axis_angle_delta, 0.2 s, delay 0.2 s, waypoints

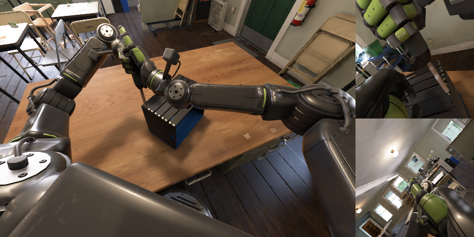R 356 327 414, -36 93 10, 92 35 16, 0, tips 64 95 80, 22 34 63, 6 32 58, -12 29 54, -28 42 70. L 444 281 245, -12 -29 -95, 5 95 -30, 2, tips 18 -34 107, 18 -60 108, 6 -43 74, -10 -41 66, -21 -39 59. Base. Camera 92 29 607, 56 20 -81, 35 -94 0

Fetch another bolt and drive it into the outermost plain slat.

right position: 0.0 0.1 -0.5; rotation: 0.16 -0.97 -0.17 0.6; thumb: 0.0 0.0 0.0; index: 0.0 0.2 0.0; middle: 0.0 0.4 -0.2; ring: 0.0 0.3 -0.4; little: 0.0 0.1 -0.2
left position: 0.0 0.0 0.0; rotation: 0.01 0.96 0.26 0.3; gripper: 0.2; thumb: 0.0 0.0 -0.1; index: 0.0 0.0 0.1; middle: 0.0 0.0 0.0; ring: 0.0 0.0 -0.1; little: 0.0 0.0 0.0
base: 0.0 0.0 0.0
